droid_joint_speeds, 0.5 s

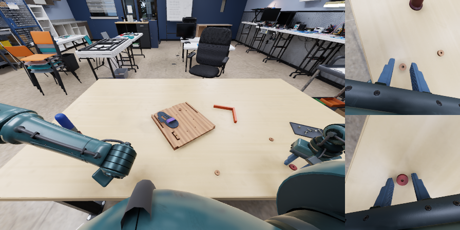R joints -50 53 52 110 -113 94 -134, 215 -559 14, 0 0 -100, 84 55 0, 39. L joints 98 23 -120 133 65 -99 160, 342 163 64, 38 42 -82, 74 -67 0, 34. Torso joints 315. Base. Head -12 42. Camera 111 -18 490, 73 -16 -67, -21 -98 0

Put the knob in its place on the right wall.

[0.00, 0.00, -0.01, 0.00, 0.00, -0.01, 0.00, 1.00, 0.00, 0.00, 0.00, 0.00, 0.00, 0.00, 0.00, 0.69, 0.000, 0.000, 0.000, 0.000, 0.00, 0.00]
